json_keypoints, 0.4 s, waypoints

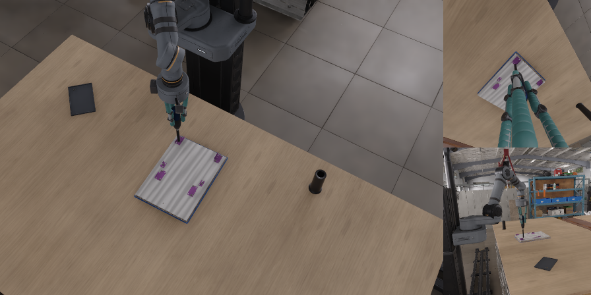R 474 205 180, 1 -1 -100, -100 0 -1, 30. Base. Camera 1206 814 1475, -46 -27 -84, -52 85 2
{"arm": {"points": [473.7, 206.4, 299.8, 499.5, 205.3, 179.9, 449.2, 205.5, 179.7]}, "base": [0.0, 0.0, 0.000]}

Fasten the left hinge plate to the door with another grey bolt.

{"arm": {"points": [473.7, 207.1, 298.6, 489.2, 206.8, 178.7, 459.4, 207.0, 178.6]}, "base": [0.0, 0.5, 0.000]}
